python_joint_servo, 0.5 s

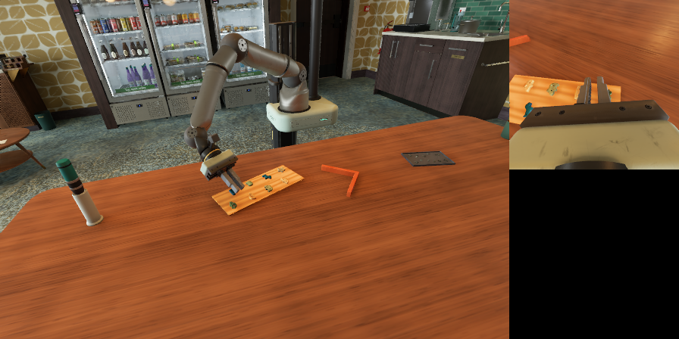R joints 61 60 15 78 56 55 55, 580 -385 68, 70 45 -56, 55 -84 0, 11. Torso joints 472. Base. Camera 1220 -443 522, -84 15 -53, 22 97 -8
arm.servo_j([1.064, 1.045, 0.267, 1.355, 0.974, 0.965, 0.965])
arm.gripper.move(0.011)
torso.move(0.472)
base.move(0.000, 0.000, 0.000)

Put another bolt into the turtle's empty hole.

arm.servo_j([0.929, 0.849, 0.271, 1.658, 0.884, 0.796, 0.928])
arm.gripper.move(0.010)
torso.move(0.471)
